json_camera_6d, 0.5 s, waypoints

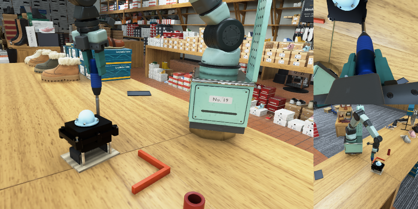R -193 -110 698, 5 87 49, -91 -17 39, 34. Camera 389, 4 -95 -32
{"arm": {"position": [-0.193, -0.110, 0.698], "rotation": [-0.421, 0.466, -0.778, -0.906, -0.168, 0.389], "gripper": 0.034}}

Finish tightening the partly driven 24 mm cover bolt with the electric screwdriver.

{"arm": {"position": [-0.191, -0.131, 0.691], "rotation": [-0.421, 0.472, -0.774, -0.905, -0.167, 0.390], "gripper": 0.024}}
